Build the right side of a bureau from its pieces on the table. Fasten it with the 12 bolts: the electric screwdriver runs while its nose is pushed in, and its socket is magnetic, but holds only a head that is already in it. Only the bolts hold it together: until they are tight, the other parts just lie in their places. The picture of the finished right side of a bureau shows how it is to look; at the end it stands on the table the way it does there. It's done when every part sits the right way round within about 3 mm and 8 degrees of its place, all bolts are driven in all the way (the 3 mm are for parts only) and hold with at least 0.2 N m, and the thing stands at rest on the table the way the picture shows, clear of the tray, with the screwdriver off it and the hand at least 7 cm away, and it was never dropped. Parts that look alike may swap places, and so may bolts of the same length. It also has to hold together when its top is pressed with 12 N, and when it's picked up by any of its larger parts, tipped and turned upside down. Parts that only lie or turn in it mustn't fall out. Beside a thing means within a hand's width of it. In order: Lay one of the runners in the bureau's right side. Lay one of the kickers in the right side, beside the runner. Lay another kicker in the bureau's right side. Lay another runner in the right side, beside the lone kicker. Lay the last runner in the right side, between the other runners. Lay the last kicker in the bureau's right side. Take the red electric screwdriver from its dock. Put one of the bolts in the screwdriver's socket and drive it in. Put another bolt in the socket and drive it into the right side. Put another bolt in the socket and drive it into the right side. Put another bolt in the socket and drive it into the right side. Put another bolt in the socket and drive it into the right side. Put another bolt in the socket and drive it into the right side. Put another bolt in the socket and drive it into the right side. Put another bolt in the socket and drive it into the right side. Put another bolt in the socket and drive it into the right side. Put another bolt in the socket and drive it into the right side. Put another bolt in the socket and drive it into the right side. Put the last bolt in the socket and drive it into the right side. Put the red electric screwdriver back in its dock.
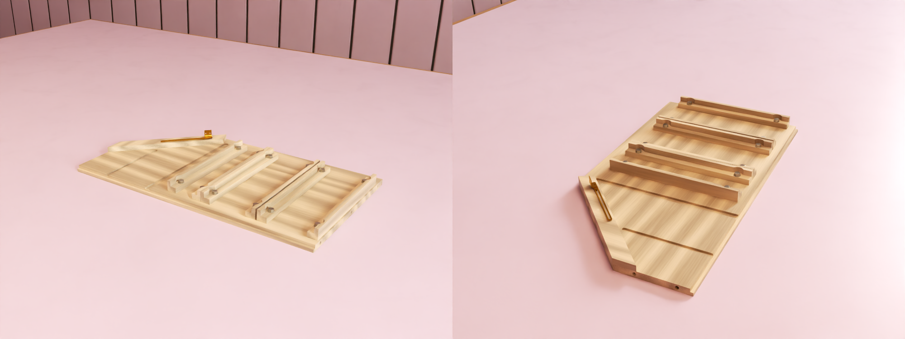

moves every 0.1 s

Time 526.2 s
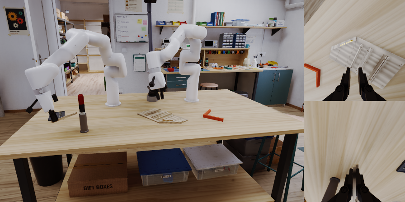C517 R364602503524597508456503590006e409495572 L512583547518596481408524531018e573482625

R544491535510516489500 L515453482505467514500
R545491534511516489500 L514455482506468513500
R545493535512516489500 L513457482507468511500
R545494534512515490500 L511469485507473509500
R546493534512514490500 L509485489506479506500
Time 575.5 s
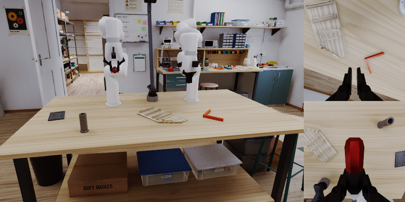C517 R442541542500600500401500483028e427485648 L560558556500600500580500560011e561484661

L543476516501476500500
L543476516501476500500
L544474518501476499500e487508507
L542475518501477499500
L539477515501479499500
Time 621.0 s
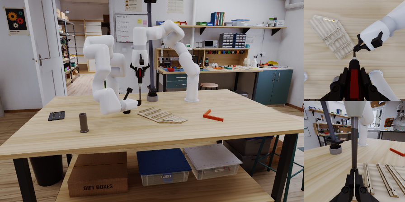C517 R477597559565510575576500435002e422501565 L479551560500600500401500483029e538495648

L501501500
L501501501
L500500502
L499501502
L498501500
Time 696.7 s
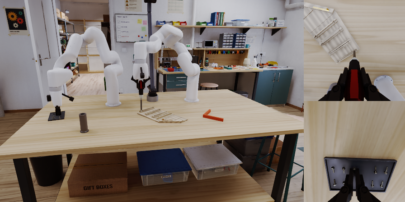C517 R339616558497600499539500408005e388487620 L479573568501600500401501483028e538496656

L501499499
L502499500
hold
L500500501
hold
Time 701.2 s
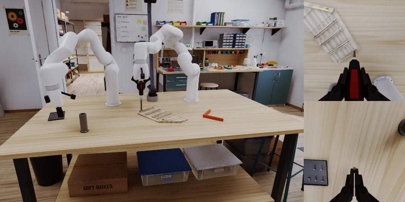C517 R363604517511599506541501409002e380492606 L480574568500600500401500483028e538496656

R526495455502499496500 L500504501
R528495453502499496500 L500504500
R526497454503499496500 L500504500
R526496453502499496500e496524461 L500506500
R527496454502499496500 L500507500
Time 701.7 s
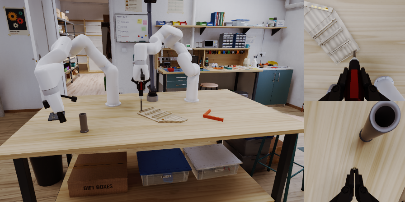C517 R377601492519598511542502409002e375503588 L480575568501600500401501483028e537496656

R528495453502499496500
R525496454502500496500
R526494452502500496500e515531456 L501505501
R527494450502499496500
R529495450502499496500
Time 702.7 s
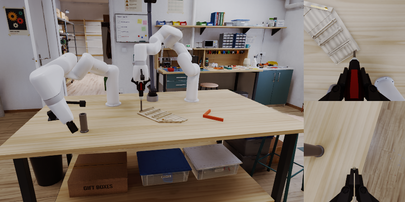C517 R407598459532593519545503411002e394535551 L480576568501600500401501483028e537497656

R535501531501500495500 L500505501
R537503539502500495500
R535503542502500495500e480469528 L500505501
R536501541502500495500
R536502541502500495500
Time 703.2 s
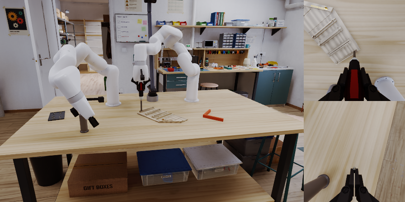C517 R427600478540589523546503411002e383518564 L479576568501600500401501483028e537497656

R536503540502499495500e491482520 L501505501
R537502540502499495500
R537501539502499495500
R536502539502500495500e496487515
R537502539502500495500 L500506501
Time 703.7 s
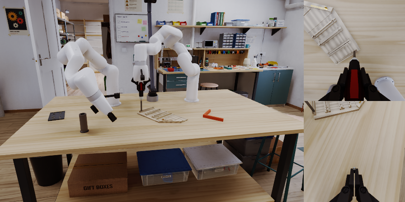C517 R446601499547584527547502412002e380510573 L480576568501600500401501483028e537497656

R538502540502500495500
R536503541502500495500e498492511
R537503541502499495500 L501505500
R539503542502499495500
R538504541502500495500
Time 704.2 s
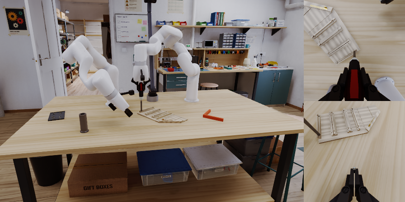C517 R466602521553579530548501412002e379506579 L480576568501600500401501483028e537497656

R537504539502500495500
R536504538502500495500e501500499
R536503537502500495500
R537502537502499495500 L500506500
R532505534502499496500
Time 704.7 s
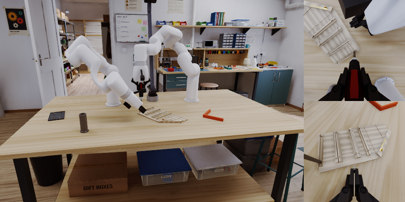C517 R486604540559573534549500413002e380506577 L480577568501600501401501483028e537497656

R527510530501500497500
R518514520501501498500 L501505501
R510517511
R503516504500500499500
R501513502
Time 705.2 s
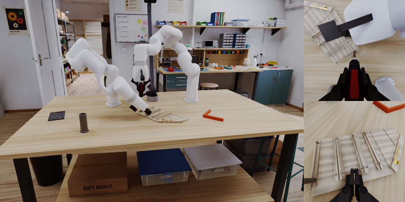C517 R493612548561571535549500413002e382510571 L480577568501600500401501483028e537497656

R499509500 L500505501
R500506500
R499504499
hold
R500503500
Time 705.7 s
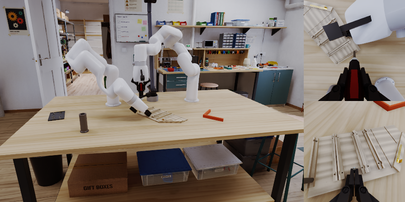C517 R493614548562571535549500413002e382511570 L480577568501600500402501483028e537497656

hold
L500503501
L500502501
L500501501
L500499501
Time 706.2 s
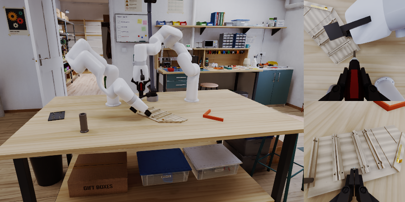C517 R493614548562571535549500413002e382512570 L480576568501600500401501483028e537497656

L500499501
hold
L500500500
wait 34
L500499500
L500498500
L500492500
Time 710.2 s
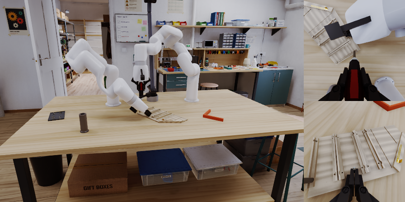C517 R493614548562571535549500413002e382512570 L480576568501600499401501483028e537497657

L500484500
R501501500 L500474497
R501497500 L501468492
R498491500501502497500 L500463484
R492484500502506491500 L500460477
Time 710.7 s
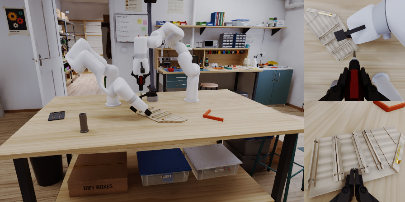C517 R493612548563570534549500413002e381511571 L480563565500600499401500483028e539495654

R483482500504510484500 L500462472
R477481502507513477500 L500466471
R472481502509515473500e439555552 L500475474
R471481502511515470500 L500486482
R475482503511512472500 L499497490
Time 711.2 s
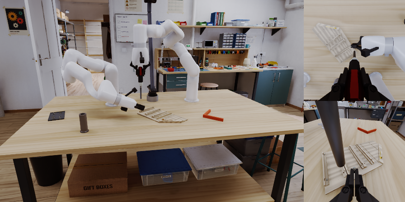C517 R481602549591536523526496403002e354533593 L480548552501600500401501483028e536496641

R484483503509508477500 L500502495
R495487503505504485500 L500504499
R502493502503502492500
R504497501
R503499501
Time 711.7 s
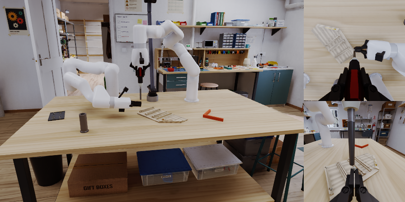C517 R478597550598511517517500401002e348547605 L480549551501600500401500483028e535497641

hold
hold
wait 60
L500500499
L501502498
R500499500 L501504498
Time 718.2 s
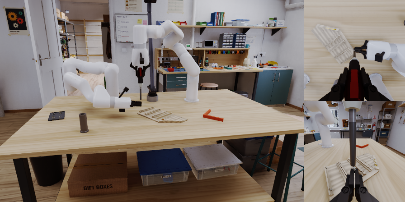C517 R478597550598511517517500401002e348547605 L480549551500600500401500483028e535497641

L501504498
L500503499
L501502499
hold
L501500499
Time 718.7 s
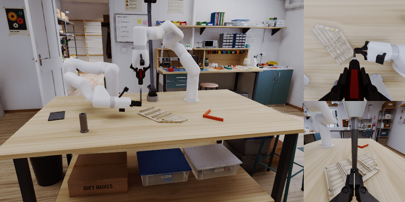C517 R478597550598511517517500401002e348547605 L480551550500600500401500483028e535497641

hold
L502501500
L500501502
L499501502
hold
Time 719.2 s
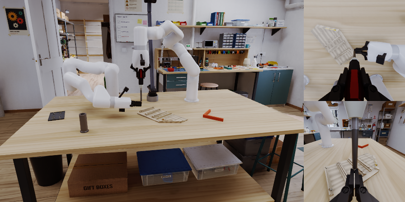C517 R478597550598511517517500401002e348547605 L480551550500600499401500483028e535497641

L498501500
hold
R500499500500500499500 L500501499
L501503500
L501505500
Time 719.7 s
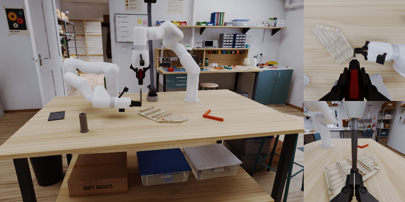C517 R478597550598511517517500401002e348547605 L480552550501600500401500483028e535497641

L501506500
L501507500
hold
L501504501
L500500500
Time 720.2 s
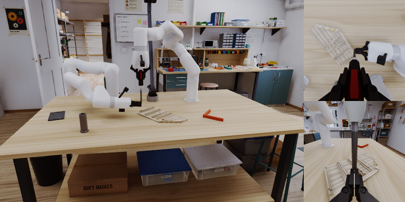C517 R478597550598511517517500401002e348547605 L480553550500600500401500483028e535497641

L500497500
L500498500
L500499500
hold
hold
hold
hold
hold
hold
hold
R500500500
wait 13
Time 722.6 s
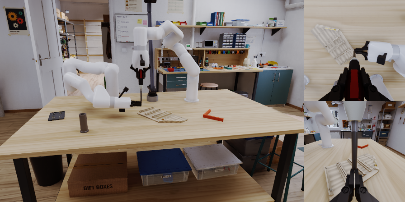C517 R478596550598510517517500401002e348547605 L480552550500600500401500483028e535497641

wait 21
R500500500500500500514
R500500500500500500503
hold
hold
R499500500
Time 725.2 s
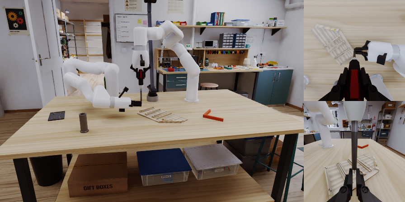C517 R478596550598510517517500401008e348547605 L480552550500600500401500483028e535497641

R494500499
R487500497501500501500 L501500501
R477501495504501503500e500482513 L506502505
R469501496508501506500 L511504512
R460503496515503511500 L520506521
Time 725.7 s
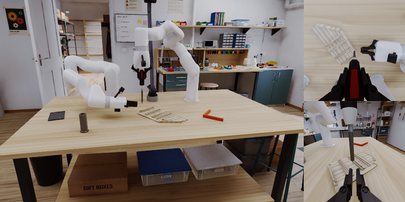C517 R469597549598514516515506401008e348541610 L483553552500600500401500483028e537496644

R455504498521504516500 L529509530
R452506498524506519500 L535512535
R452506499526508520500 L536515538
R451507500526510520500 L535517537e521498541
R451506500526511520500 L533517534
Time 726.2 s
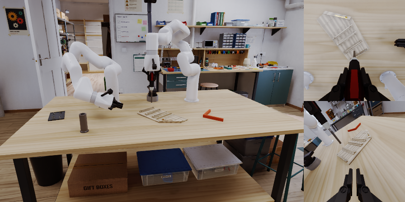C517 R445600548591538515493549413008e358514620 L500560570500600499401500483028e551489664

R450505500525513521500 L527517527
R452504500524514520500 L519516518
R451505499522516520500 L510514510
R450506498521518519500e537469493 L504510504
R450505497521520520500 L501505501
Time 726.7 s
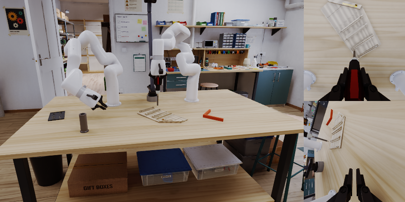C517 R418602548577563512451570448008e377494621 L509569579501600500401500483028e554492674

R451504496520520520500 L500501500
R452504497518521519500
R452505498516522518500
R451506499515524518500
R449506498514525519500
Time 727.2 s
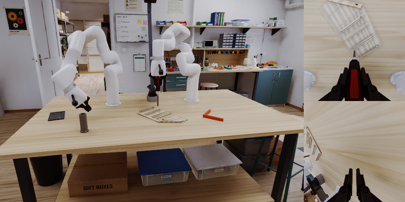C517 R392605547556582509417556498008e392485615 L509569579501600500401501483028e554492674

R450505499513526519500
R452504499511526519500
R452504498509527518500e509497493
R450504498508528518500
R449504498506529518500
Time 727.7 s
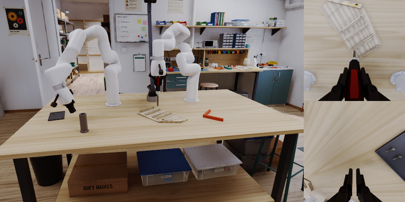C517 R366607546530595506417523550008e396484611 L509569579501600500401500483028e554492674

R450504498504529517500
R453504498502528516500
R456504499501526515500
R469504500501519511500
R479503500500513508500
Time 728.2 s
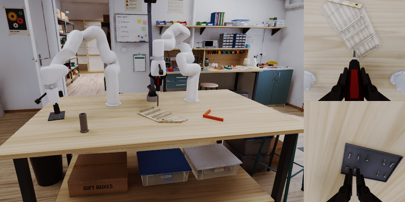C517 R342609546506600502447502585008e392485610 L509569579501600500401500483028e554492674

R491502499500506504500
R497502500500502502500
hold
hold
hold
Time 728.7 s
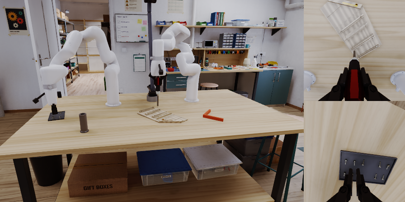C517 R340609545502600501452500587008e391486610 L509569579501600500401501483028e554492674

hold
hold
hold
hold
hold
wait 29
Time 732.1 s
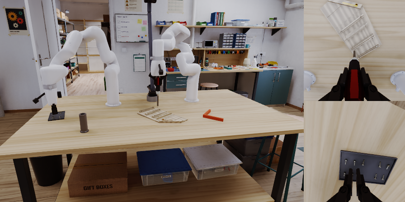C517 R340609545502600501451500587008e391485610 L509569579501600500401501483028e554492674

hold
hold
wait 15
R500502500 L500500500
R500505500500501500500e498501497 L500501499
R500509501500503500500 L500504499
